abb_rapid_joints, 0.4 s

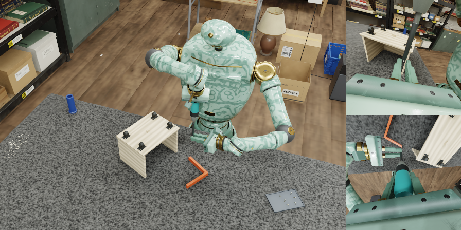R joints 131 3 -94 63 -106 141 -1, 484 -6 1115, -25 -5 -97, 17 -98 0, 37. L joints 63 34 -53 97 141 -69 135, 492 4 945, -17 -96 -24, -98 17 0, 11. Torso joints 228. Base. Camera 1602 268 2087, -71 -24 -66, -33 94 2
T_ROB_R: MoveAbsJ [131.2,3.1,-94.3,62.8,-106.2,141.2,-0.8], vmax, fine, tool0;
T_ROB_R: g_MoveTo 36.9;
T_ROB_L: MoveAbsJ [62.7,34.1,-53.0,97.1,140.9,-68.5,134.5], vmax, fine, tool0;
T_ROB_L: g_MoveTo 11.3;
Set_torso [228.1];
Set_base [0.0,0.0,0.0];

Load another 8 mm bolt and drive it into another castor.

T_ROB_R: MoveAbsJ [132.9,2.8,-95.3,61.3,-105.9,142.8,-3.1], vmax, fine, tool0;
T_ROB_R: g_MoveTo 0.0;
T_ROB_L: MoveAbsJ [62.6,34.2,-52.9,97.0,141.2,-68.7,134.3], vmax, fine, tool0;
Set_base [0.2,0.2,0.0];
